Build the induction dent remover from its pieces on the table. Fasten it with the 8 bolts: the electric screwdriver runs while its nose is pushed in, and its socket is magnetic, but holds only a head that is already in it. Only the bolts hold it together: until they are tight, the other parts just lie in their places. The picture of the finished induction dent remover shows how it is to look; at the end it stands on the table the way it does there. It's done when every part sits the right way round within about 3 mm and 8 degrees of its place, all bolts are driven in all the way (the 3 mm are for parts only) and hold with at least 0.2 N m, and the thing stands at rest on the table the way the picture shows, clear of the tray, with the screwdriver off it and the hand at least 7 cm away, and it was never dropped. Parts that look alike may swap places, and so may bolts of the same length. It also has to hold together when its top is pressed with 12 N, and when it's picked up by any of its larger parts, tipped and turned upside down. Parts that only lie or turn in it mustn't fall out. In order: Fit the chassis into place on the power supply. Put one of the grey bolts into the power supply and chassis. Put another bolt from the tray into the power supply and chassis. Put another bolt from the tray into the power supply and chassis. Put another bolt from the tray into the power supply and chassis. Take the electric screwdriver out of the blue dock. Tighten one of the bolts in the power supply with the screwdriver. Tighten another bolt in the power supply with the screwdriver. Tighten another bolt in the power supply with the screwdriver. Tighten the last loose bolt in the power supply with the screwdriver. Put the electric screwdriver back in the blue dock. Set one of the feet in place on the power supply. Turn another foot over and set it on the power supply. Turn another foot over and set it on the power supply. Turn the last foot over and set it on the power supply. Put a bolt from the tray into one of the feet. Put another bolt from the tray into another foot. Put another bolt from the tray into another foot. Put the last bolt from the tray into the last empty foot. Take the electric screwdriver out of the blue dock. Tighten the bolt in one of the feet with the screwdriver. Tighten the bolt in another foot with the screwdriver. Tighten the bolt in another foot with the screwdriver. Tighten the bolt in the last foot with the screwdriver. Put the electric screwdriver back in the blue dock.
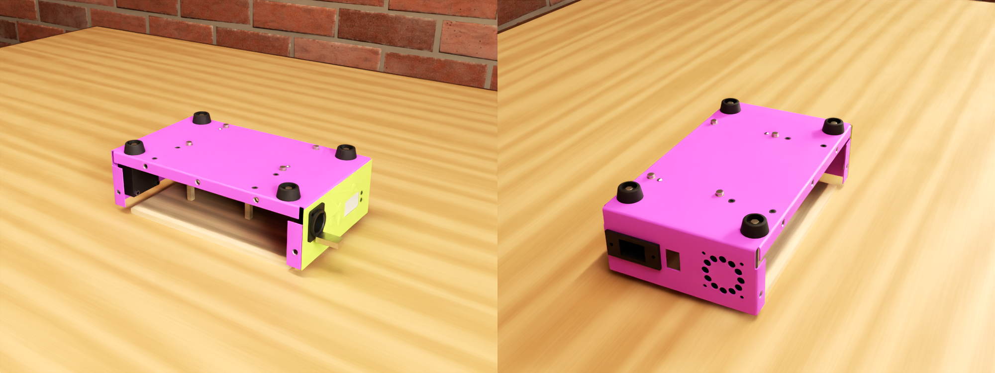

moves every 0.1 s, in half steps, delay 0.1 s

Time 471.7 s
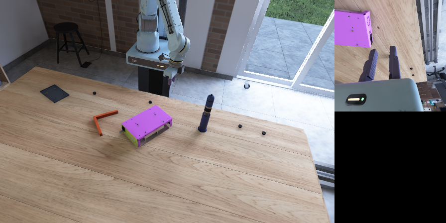C543 R516661475495600501545501589027e488549520

R437560545501462501500
R443566539500466503500
R450570535500468503500
R458572529501472501500
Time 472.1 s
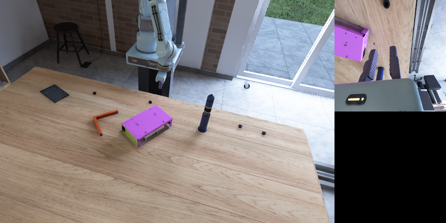C543 R501677485493600500515501599027e484552515

R468568522500480500500
R478562517499486501500
R485556513499490501500
R490548507500494500500
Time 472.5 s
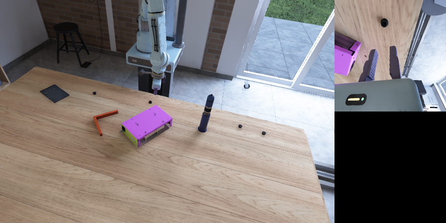C543 R496689489493600499503501600027e487558510

R494542503
R497532500500498500500
R497524500
R499514499
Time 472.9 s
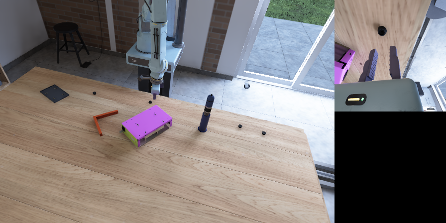C543 R495698490493600500500500600027e494567504

hold
R500500500
hold
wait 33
R497502500500500503500
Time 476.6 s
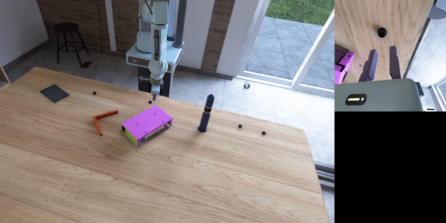C543 R494699489493600499501501600027e495567503

R492504500499500510500
R484506499499500518500
R480510500500500525500
R479512499501500531500
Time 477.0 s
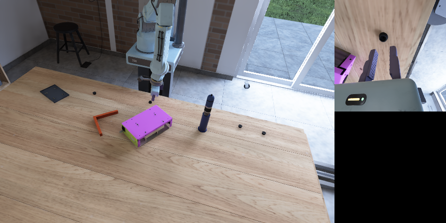C543 R491700489481598499500501600027e505570504

R482514499501500537500
R487512499499500538500
R490512499501500534500
R494512500500500528500
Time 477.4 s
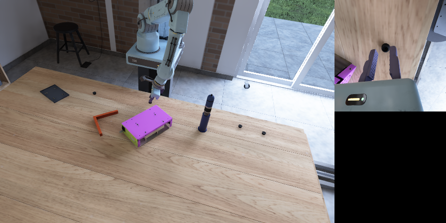C543 R488703489456590500500501600027e523578507

R494512500499500521500
R497512500499500513500
R500514500500500506500
R500512500
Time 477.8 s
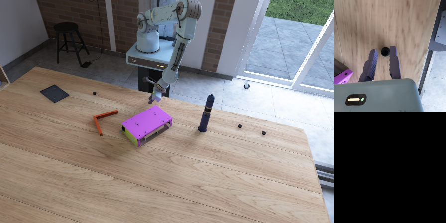C543 R488706489447585500501501600027e530584507

R500506500
hold
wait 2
R500500500500500500489
hold
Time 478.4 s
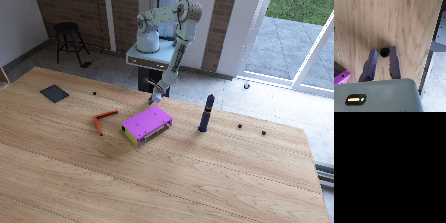C543 R488706489447585499500501600026e530585507

hold
R500500500500500500493
hold
hold
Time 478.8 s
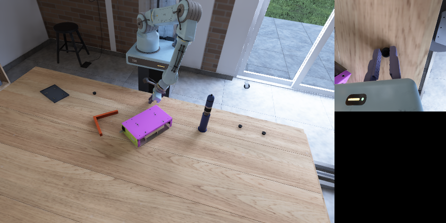C543 R488706489447585499500501600019e530585507

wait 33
R500498500
R500490500
R500482500
R500474500
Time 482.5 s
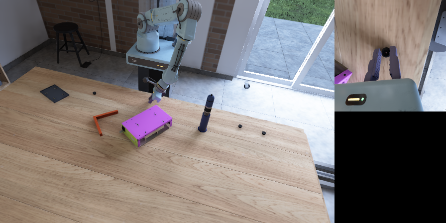C543 R488704489447585499500501600019e529583508

R500468497
R500460494500498500500
R501454490501496501500
R505448480501494501500
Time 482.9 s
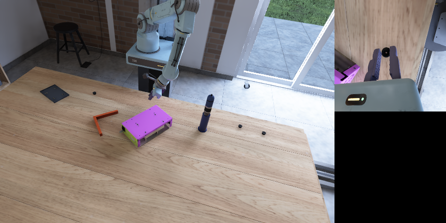C543 R488696488447585499499501600019e525575510

R509446467500492500500
R511448455500490500500
R513456443500486500500
R514466430500482500500
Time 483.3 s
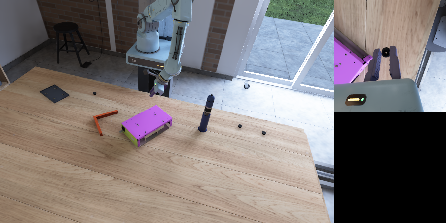C543 R490686480447585495492501600019e520568513

R516478429500482500500
R514492433500484500500
R512506445500486500500
R509518459500488500500
